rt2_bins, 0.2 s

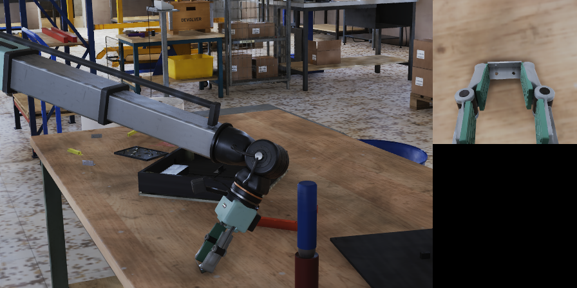R 493 -731 20, -54 8 -84, 14 99 0, 35. Base. Camera 32 -1948 583, 36 90 -25, 93 -38 -2

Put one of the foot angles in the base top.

0 128 128 127 127 129 128 123 128 128 128
